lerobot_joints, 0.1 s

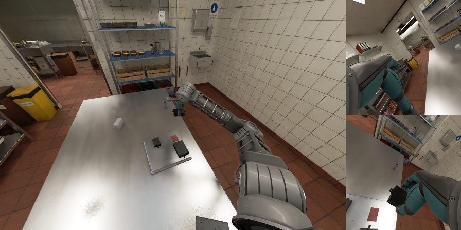R joints -16 64 39 114 39 -101 57, 406 -619 1038, 0 0 -100, 48 -88 0, 42, tips 15 16 124, 24 73 125, 6 73 125, -10 43 56. L joints 27 53 -13 126 47 -60 23, 568 243 1104, 48 -17 -86, -81 29 -51, 96, tips 15 21 119, 21 -113 121, 4 -115 121, -13 -115 117. Torso joints 325. Base. Head -65 40. Camera 196 -77 1499, 32 -69 -65, -91 -42 0
{"right_j1.pos": -16.1, "right_j2.pos": 64.4, "right_j3.pos": 39.3, "right_j4.pos": 114.5, "right_j5.pos": 39.2, "right_j6.pos": -101.1, "right_j7.pos": 56.8, "right_grip.pos": 44, "right_thumb_x.pos": 14.9, "right_thumb_y.pos": 16.0, "right_thumb_z.pos": 124.4, "right_index_x.pos": 23.6, "right_index_y.pos": 73.5, "right_index_z.pos": 125.2, "right_middle_x.pos": 6.5, "right_middle_y.pos": 73.5, "right_middle_z.pos": 125.3, "right_ring_x.pos": -10.2, "right_ring_y.pos": 43.4, "right_ring_z.pos": 55.8, "left_j1.pos": 27.4, "left_j2.pos": 53.4, "left_j3.pos": -12.7, "left_j4.pos": 125.8, "left_j5.pos": 46.6, "left_j6.pos": -60.3, "left_j7.pos": 23.0, "left_grip.pos": 100, "left_thumb_x.pos": 15.4, "left_thumb_y.pos": 20.9, "left_thumb_z.pos": 118.7, "left_index_x.pos": 20.9, "left_index_y.pos": -113.3, "left_index_z.pos": 120.9, "left_middle_x.pos": 3.7, "left_middle_y.pos": -114.7, "left_middle_z.pos": 120.8, "left_ring_x.pos": -12.9, "left_ring_y.pos": -115.0, "left_ring_z.pos": 117.1, "t1.pos": 324.8, "forward.pos": 0.0, "left.pos": 0.0, "turn_left.pos": 0.0, "pan.pos": -65.1, "tilt.pos": 40.4}

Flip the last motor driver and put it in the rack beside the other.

{"right_j1.pos": -16.1, "right_j2.pos": 64.5, "right_j3.pos": 39.3, "right_j4.pos": 114.3, "right_j5.pos": 39.2, "right_j6.pos": -101.1, "right_j7.pos": 56.6, "right_grip.pos": 29, "right_thumb_x.pos": 16.9, "right_thumb_y.pos": 43.5, "right_thumb_z.pos": 117.9, "right_index_x.pos": 22.5, "right_index_y.pos": 61.2, "right_index_z.pos": 122.5, "right_middle_x.pos": 6.2, "right_middle_y.pos": 61.1, "right_middle_z.pos": 121.4, "right_ring_x.pos": -10.2, "right_ring_y.pos": 43.5, "right_ring_z.pos": 55.8, "left_j1.pos": 27.5, "left_j2.pos": 53.2, "left_j3.pos": -12.9, "left_j4.pos": 125.8, "left_j5.pos": 46.4, "left_j6.pos": -60.3, "left_j7.pos": 23.2, "left_grip.pos": 100, "left_thumb_x.pos": 15.8, "left_thumb_y.pos": 21.0, "left_thumb_z.pos": 118.4, "left_index_x.pos": 20.9, "left_index_y.pos": -116.9, "left_index_z.pos": 118.1, "left_middle_x.pos": 3.8, "left_middle_y.pos": -114.1, "left_middle_z.pos": 121.1, "left_ring_x.pos": -12.8, "left_ring_y.pos": -114.2, "left_ring_z.pos": 117.5, "t1.pos": 324.9, "forward.pos": -4.2, "left.pos": -3.5, "turn_left.pos": -5.1, "pan.pos": -65.0, "tilt.pos": 40.4}
